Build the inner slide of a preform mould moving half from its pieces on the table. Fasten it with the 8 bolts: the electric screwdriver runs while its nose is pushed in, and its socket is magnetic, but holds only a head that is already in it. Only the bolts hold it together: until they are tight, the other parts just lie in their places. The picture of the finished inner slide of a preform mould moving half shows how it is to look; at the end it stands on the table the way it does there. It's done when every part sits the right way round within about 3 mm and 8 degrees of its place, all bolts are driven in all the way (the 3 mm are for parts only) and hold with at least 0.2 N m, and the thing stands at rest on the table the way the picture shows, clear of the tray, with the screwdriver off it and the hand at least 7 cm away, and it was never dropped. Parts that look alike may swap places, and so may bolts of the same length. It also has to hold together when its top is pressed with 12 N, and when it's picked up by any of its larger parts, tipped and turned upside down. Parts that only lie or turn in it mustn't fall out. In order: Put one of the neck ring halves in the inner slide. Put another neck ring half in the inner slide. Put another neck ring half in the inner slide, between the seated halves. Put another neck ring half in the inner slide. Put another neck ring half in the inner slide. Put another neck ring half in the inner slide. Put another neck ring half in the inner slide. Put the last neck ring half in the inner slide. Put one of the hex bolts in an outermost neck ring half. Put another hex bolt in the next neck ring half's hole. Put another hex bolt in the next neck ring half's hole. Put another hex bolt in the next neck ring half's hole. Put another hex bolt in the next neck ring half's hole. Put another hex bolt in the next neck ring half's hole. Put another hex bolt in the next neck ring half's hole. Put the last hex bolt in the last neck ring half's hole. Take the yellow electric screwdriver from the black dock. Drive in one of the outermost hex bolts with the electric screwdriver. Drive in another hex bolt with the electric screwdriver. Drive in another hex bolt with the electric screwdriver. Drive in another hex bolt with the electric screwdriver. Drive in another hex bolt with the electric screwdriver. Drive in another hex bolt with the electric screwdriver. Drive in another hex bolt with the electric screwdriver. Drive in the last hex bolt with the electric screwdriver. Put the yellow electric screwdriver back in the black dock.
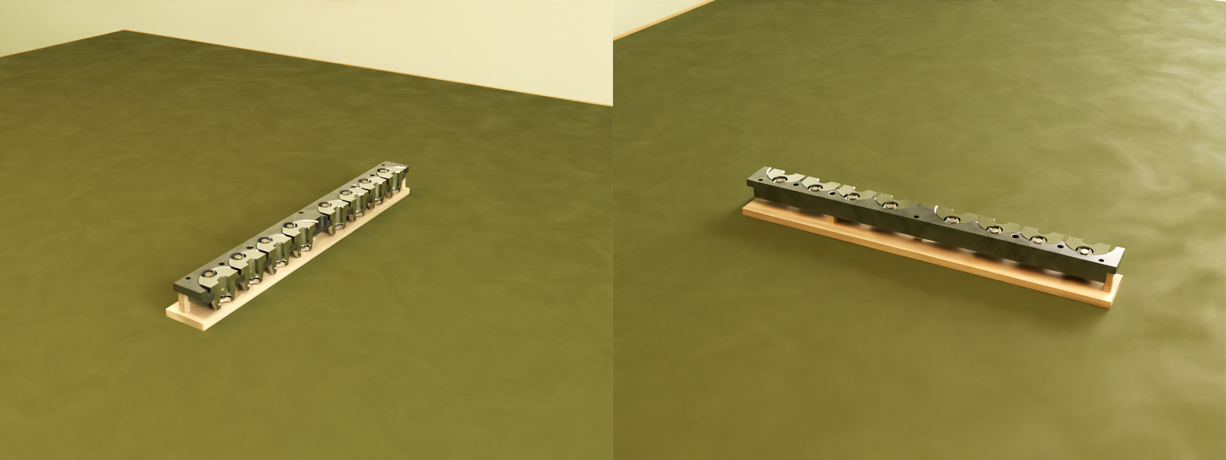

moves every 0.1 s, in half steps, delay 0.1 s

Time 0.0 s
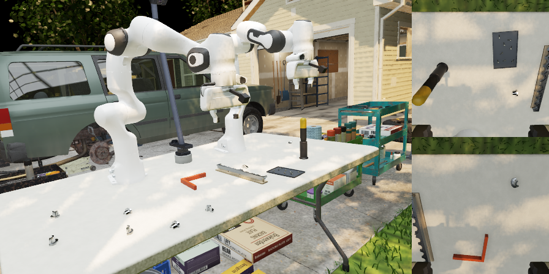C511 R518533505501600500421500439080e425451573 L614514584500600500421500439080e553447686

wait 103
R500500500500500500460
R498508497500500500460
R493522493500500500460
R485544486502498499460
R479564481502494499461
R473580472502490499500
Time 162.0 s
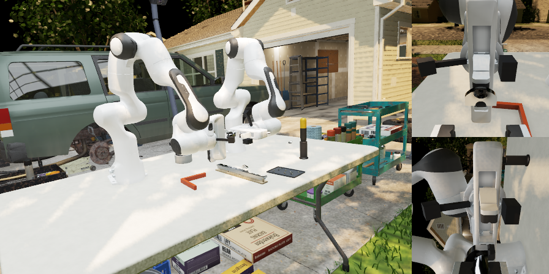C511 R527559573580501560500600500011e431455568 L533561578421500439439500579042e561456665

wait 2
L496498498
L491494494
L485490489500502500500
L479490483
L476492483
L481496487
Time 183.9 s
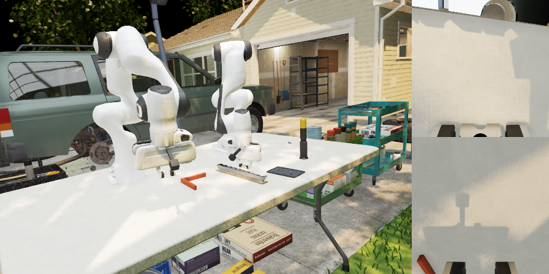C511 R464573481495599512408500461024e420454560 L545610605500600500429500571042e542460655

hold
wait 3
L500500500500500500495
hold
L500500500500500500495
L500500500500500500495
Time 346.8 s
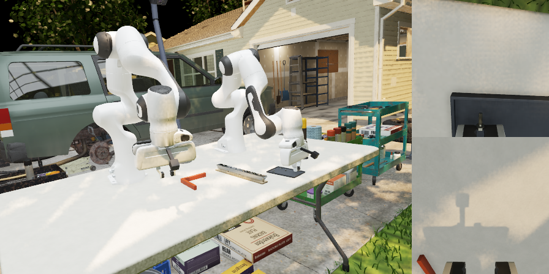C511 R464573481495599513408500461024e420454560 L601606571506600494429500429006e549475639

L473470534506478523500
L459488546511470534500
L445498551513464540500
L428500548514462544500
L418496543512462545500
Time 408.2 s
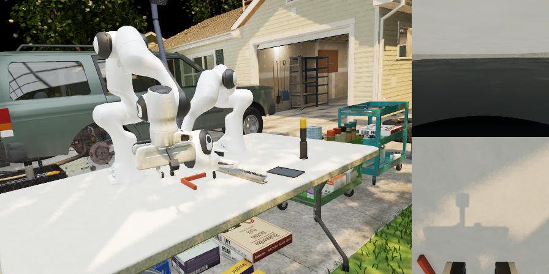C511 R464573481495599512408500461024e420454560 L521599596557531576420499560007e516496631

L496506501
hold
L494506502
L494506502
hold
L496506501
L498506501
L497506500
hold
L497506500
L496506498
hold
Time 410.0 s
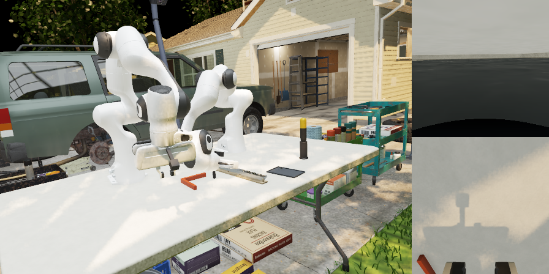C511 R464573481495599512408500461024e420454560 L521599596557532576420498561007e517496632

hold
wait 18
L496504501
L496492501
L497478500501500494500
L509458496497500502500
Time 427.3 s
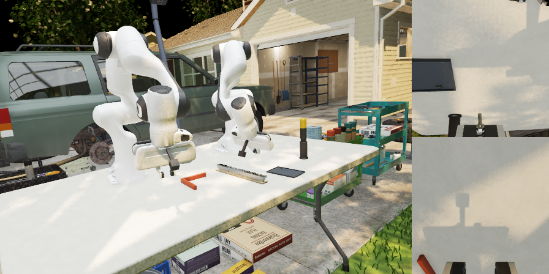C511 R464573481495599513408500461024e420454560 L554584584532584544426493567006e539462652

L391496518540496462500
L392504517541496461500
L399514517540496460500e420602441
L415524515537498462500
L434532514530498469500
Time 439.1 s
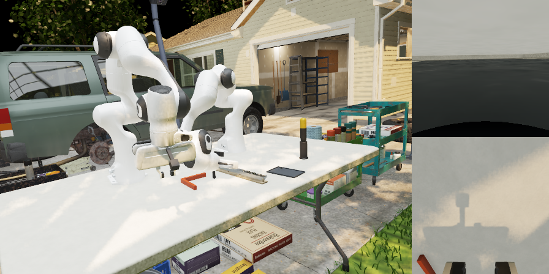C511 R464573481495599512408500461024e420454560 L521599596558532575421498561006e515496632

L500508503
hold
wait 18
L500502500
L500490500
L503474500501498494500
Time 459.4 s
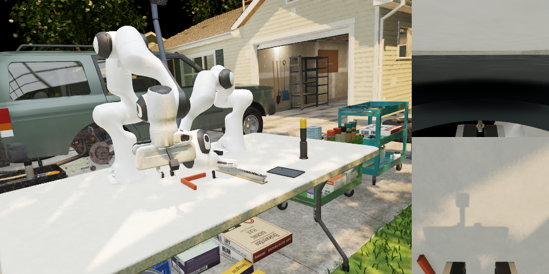C511 R464573481495599513408500461024e420454560 L521598596558529576420500561006e513497633

L500508500
hold
L500504500
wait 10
L500504500
L500506500
L500508500
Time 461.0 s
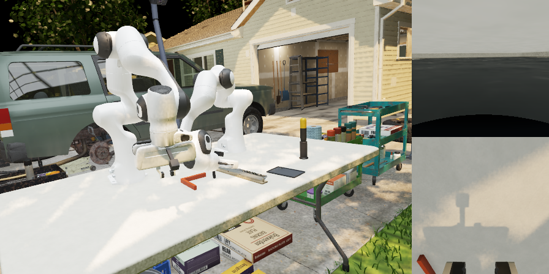C511 R464573481495599512408500461024e420454560 L521599596558530576421499561006e513497633

L498508501
L498510501
L498510501
hold
hold
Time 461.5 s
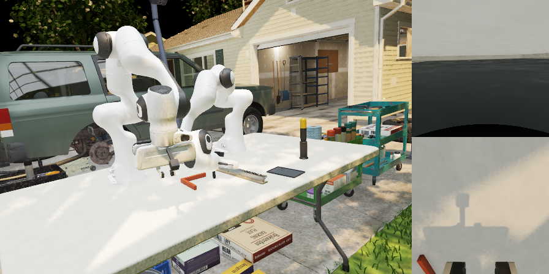C511 R464573481495599512408500461024e420454560 L521599596557532576421497561006e514496633

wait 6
L498504501
L498500501
hold
L498500501
L498504501
L498506501
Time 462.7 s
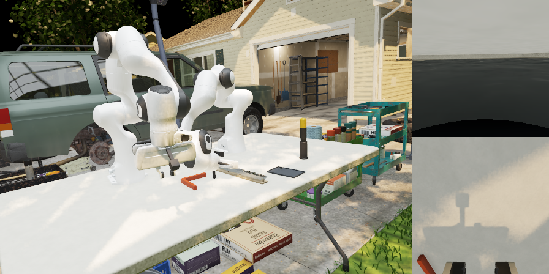C511 R464573481495599513408500461024e420454560 L521599596557531576421498561006e514496633

L498508501
L498510501
hold
hold
hold
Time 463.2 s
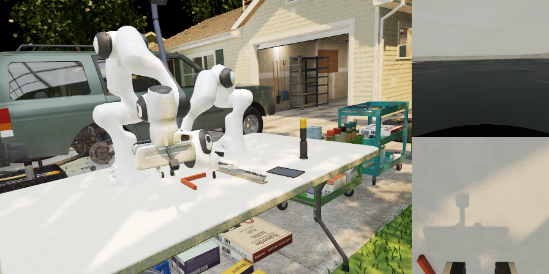C511 R464573481495599512408500461024e420454560 L521599596557532576421497561006e514496633

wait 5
L498506501
L498502501
L498500501
hold
hold
L498504501
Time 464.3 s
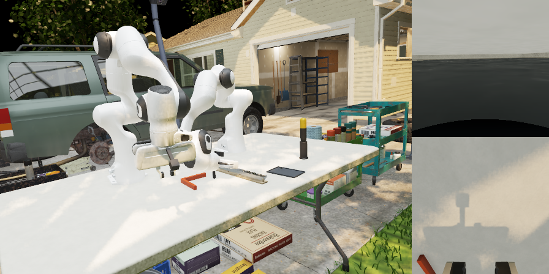C511 R464573481495599512408500461024e420454560 L521599596557531576421498561006e514496633

L498506501
L498508501
L498510501e487518499
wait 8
L498504501
L498502501
L497500502
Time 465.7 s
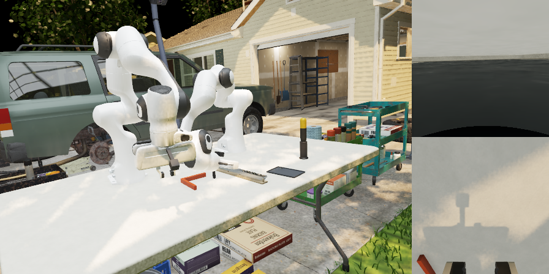C511 R464573481495599513408500461024e420454560 L521599596557532576421497561006e513496633

L498500501
L498502501
L498504501
L498506501
L497506502
hold
L498506504
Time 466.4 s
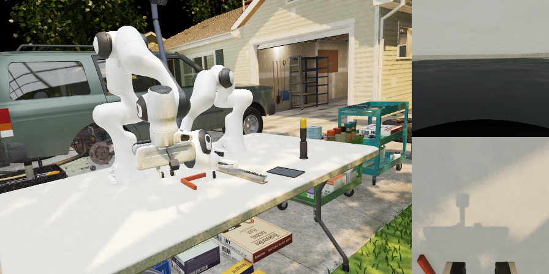C511 R464573481495599512408500461024e420454560 L521599596557532576420498560006e513496633

L500506503
hold
L500504500
hold
L499506498
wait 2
L497504500
L496504501
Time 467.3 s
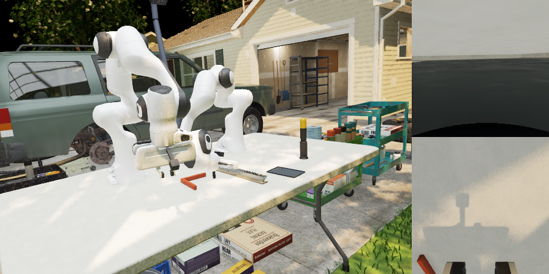C511 R464573481495599512408500461024e420454560 L521599596557531576421498561006e513496633

hold
L495506503
L497508502
hold
L498508501
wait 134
L497504502
L497494502
L497482502501498492500
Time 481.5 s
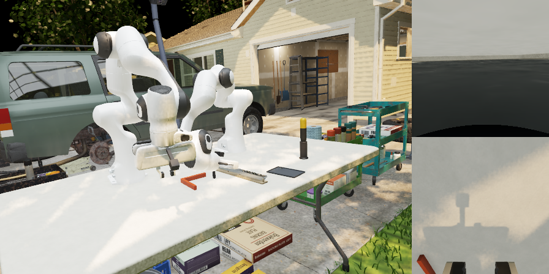C511 R464573481495599513408500461024e420454560 L521599596557532576421498561006e513496633

L501478502496496488500
L503482500490492485500
L505490504479482481500
L507490503469474477500
L507492503465466481500
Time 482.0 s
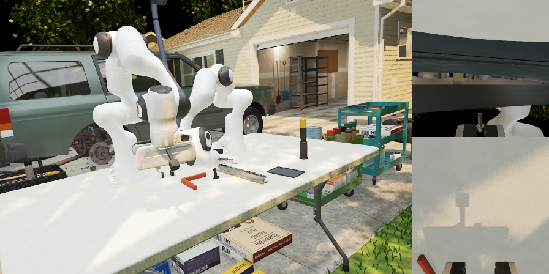C511 R464573481495599513408500461024e420454560 L521596597555532577417511555006e513494634

L505494504464462486500
L507494503463458489500
L507496503465454493500
L505498504468452496500
L504498502470452499500
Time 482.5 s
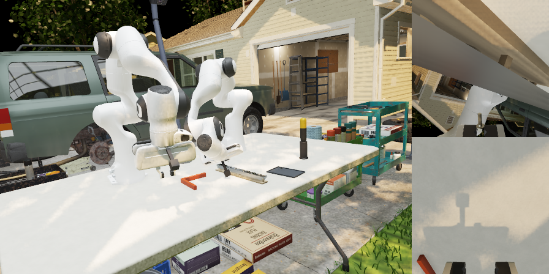C511 R464573481495599513408500461024e420454560 L523594598532551580408535515006e518483638

L504496502472450502500
L504496502476448504500
L504498502477448506500e527460528
L503498500479448508500
L503498500480448509500
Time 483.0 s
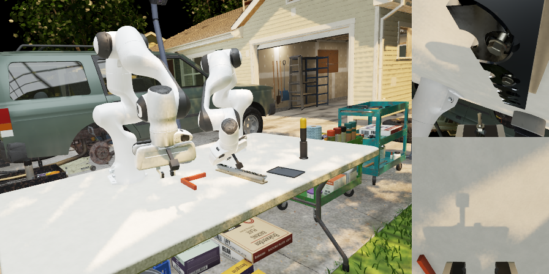C511 R464573481495599513408500461024e420454560 L524594599496569572413533464006e526471645

L504498499482446510500
L503498500485446513500
L503498500487446516500
L503498500488448518500
L503498500489448520500
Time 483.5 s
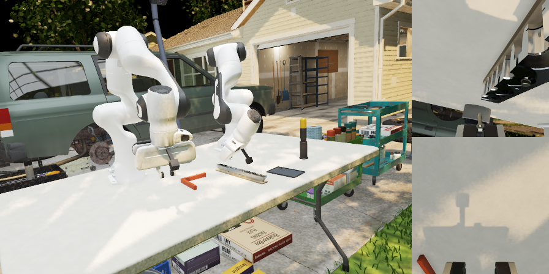C511 R464573481495599513408500461024e420454560 L524593599458576549439517422006e534464651

L502498499489448522500
L503498498490448524500
L502500499494450526500
L502498499493452529500
L500498497495452531500
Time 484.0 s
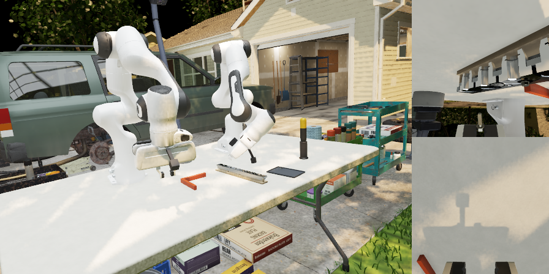C511 R464573481495599512408500461024e420454560 L525593598428567515480501402006e541460655

L500498497494452533500
L502500499495454535500e518512485
L502500499495458535500
L502500496496464532500
L503502498495472528500
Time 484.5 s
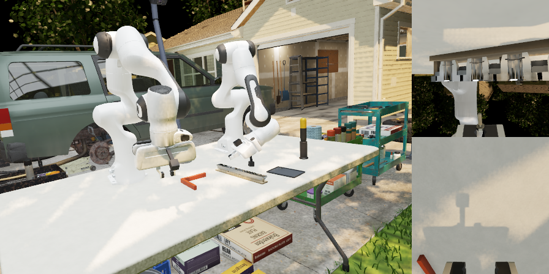C511 R464573481495599512408500461024e420454560 L525593598413544478523497403006e547462653

L502504499497482520500
L502506499498488511500
L500512500
L501518502500500503500
L500514500
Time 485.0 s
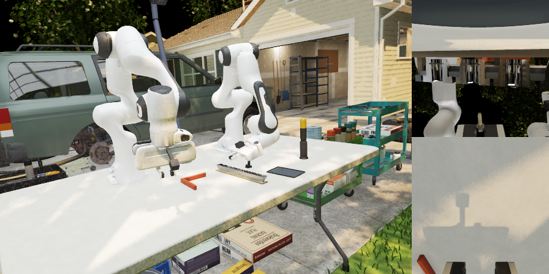C511 R464573481495599512408500461024e420454560 L526594597412530463539499408006e550465649

hold
L498500501
hold
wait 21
L494500499
L488500496
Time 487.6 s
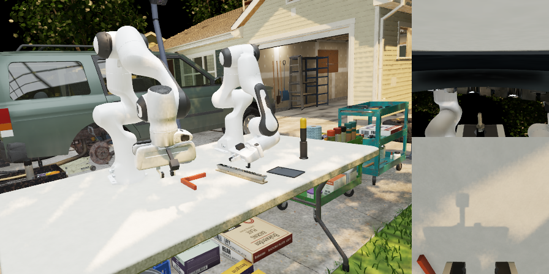C511 R464573481495599513408500461024e420454560 L526596597412529463538500408006e551467647

L477500492
L472502488
L473508490
L480514492
L489514495
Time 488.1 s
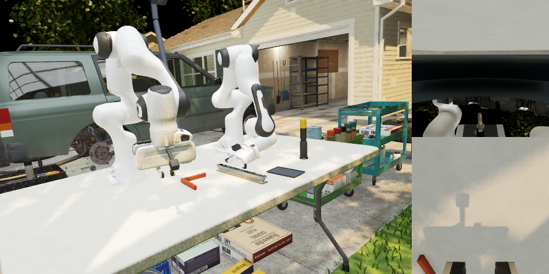C511 R464573481495599513408500461024e420454560 L521597595412529463538500408006e549467646

L496510498
L500506500
hold
hold
hold
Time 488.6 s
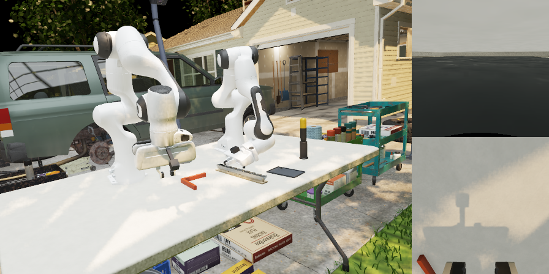C511 R464573481495599513408500461024e420454560 L519599595412529463538500408006e548469645

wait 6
L500502500
L500504500
L500504500
L500506500
hold
L501506502
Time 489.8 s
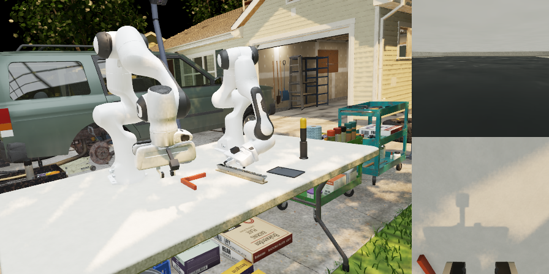C511 R464573481495599512408500461024e420454560 L519599595412529463538499408006e548470644

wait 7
L501504502
L501500502
L501498502
hold
L500500500
L500502500
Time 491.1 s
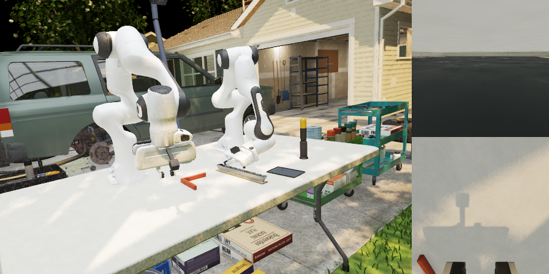C511 R464573481495599513408500461024e420454560 L519599595412529463538500408006e548469644

L500504500
L500506500
hold
L498504501
hold
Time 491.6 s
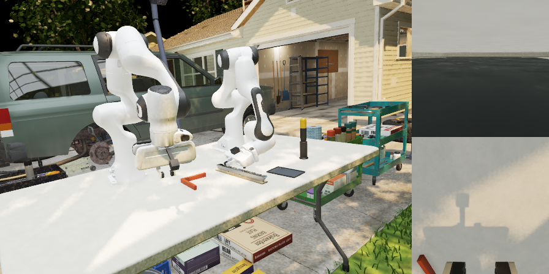C511 R464573481495599513408500461024e420454560 L519600595412529463538500408006e548470644

hold
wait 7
L500502500500500500505
hold
hold
hold
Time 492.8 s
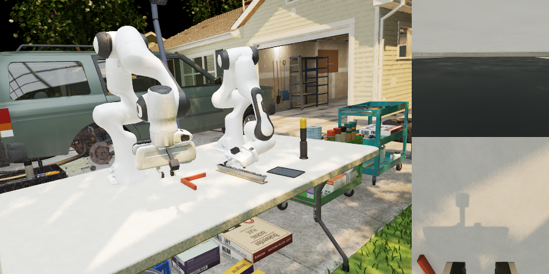C511 R464573481495599513408500461024e420454560 L519600595412529463538500408011e549470644

hold
hold
hold
hold
hold
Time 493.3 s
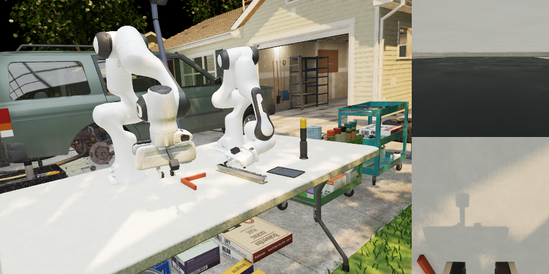C511 R464573481495599513408500461024e420454560 L520600595412529463538500408011e549470644

hold
hold
hold
hold
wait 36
L499496498
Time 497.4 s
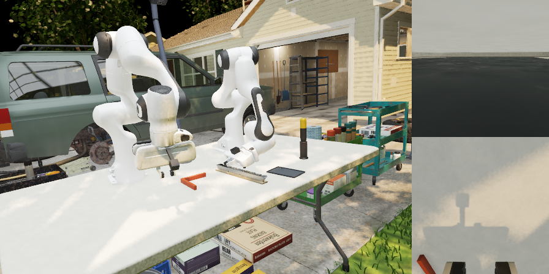C511 R464573481495599513408500461024e420454560 L520600595412529463538499408011e549470644

L499484498
L501470502500500497503
L509460509501502492500
L518454515502504482500
L530458525501508467496
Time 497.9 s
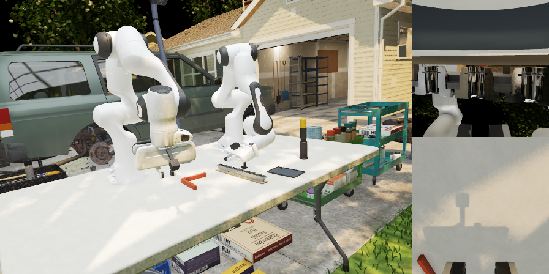C511 R464573481495599513408500461024e420454560 L521594596413533464538499407014e548465649

L539466531502512457500
L546476534504516451500
L552484532505518448500
L557486529504520446500
L563488527506522447500
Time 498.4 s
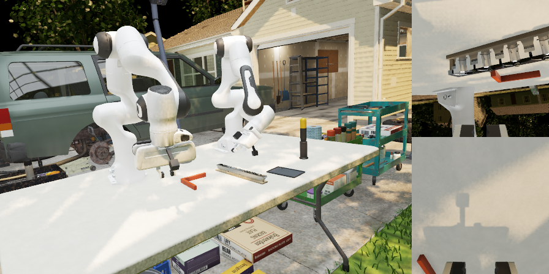C511 R464573481495599513408500461024e420454560 L532586604429566475524488403010e546452670

L568490523508524448500
L574492519508526448500
L577496512507528451500
L580498502507528454500
L581502494509528457500
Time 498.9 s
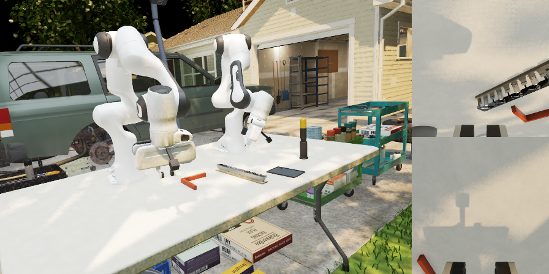C511 R464573481495599513408500461024e420454560 L551584609461592493495490401010e546448682

L583504483510530459500
L586510473511534460500
L590516461512536462500
L588524448513538466500
L581532441512538472500e495538416
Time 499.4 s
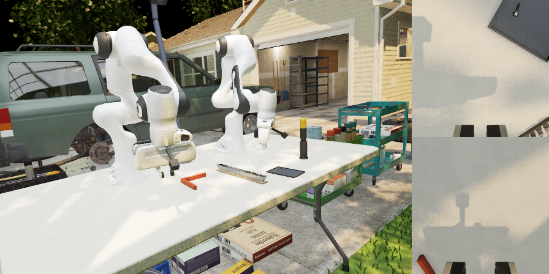C511 R464573481495599512408500461024e420454560 L573586603494599509465506406010e548450675

L568540440508534480500
L553546446505528487500
L535554459503518493500
L518552473502510496500
L509542489
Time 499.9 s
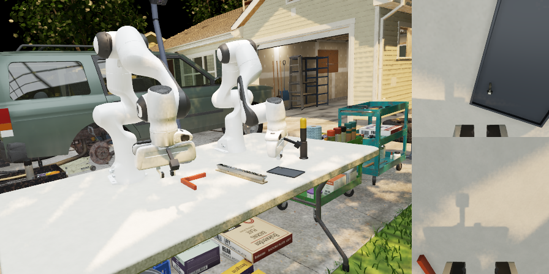C511 R464573481495599512408500461024e420454560 L586598590509598515445518418010e548460655

L504526495
hold
L500504500
hold
hold
hold
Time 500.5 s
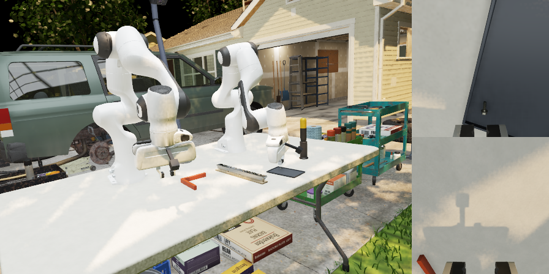C511 R464573481495599512408500461024e420454560 L587602589511598515445518419010e549465650

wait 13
L500506500
L500514500500502500500
L501522502
L500524500
L500522500
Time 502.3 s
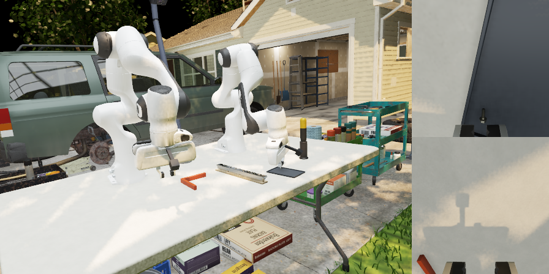C511 R464573481495599512408500461024e420454560 L587605589511598515444518419010e549466648

L502514499
L502508499
L500506500
hold
hold
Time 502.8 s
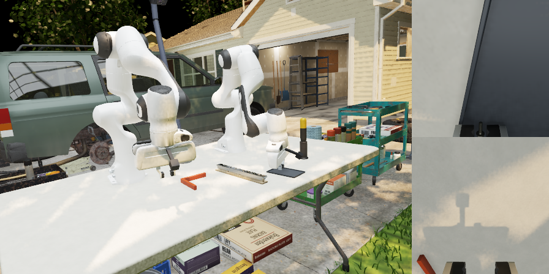C511 R464573481495599513408500461024e420454560 L587609589511598515444518419010e549468646

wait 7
L500502500500500500497
hold
hold
L501502502500500500497
hold
hold
